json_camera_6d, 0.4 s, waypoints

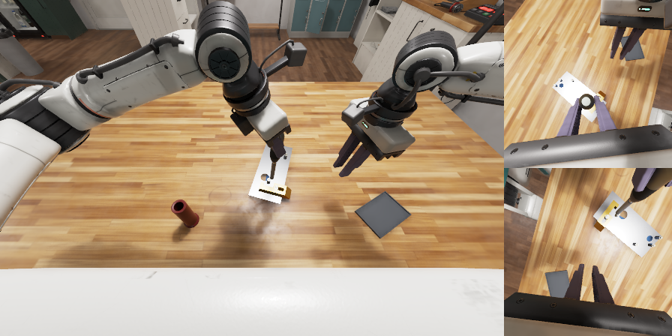R 241 0 448, 0 57 82, -23 -80 56, 20. L 59 -53 420, 35 35 87, 50 71 -49, 30. Base. Head 0 55. Camera 529, 0 -57 -82
{"right": {"position": [0.241, 0.000, 0.448], "rotation": [-0.974, 0.189, -0.126, -0.227, -0.798, 0.558], "gripper": 0.020}, "left": {"position": [0.059, -0.053, 0.420], "rotation": [0.789, -0.609, -0.078, 0.501, 0.712, -0.492], "gripper": 0.030}, "base": [0.000, 0.000, 0.000], "head": [0.000, 0.960]}

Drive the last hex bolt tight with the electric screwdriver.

{"right": {"position": [0.241, 0.000, 0.449], "rotation": [-0.974, 0.189, -0.126, -0.227, -0.798, 0.558], "gripper": 0.020}, "left": {"position": [0.065, -0.030, 0.406], "rotation": [0.767, -0.629, -0.125, 0.503, 0.711, -0.492], "gripper": 0.000}, "base": [0.000, 0.000, 0.000], "head": [0.000, 0.960]}
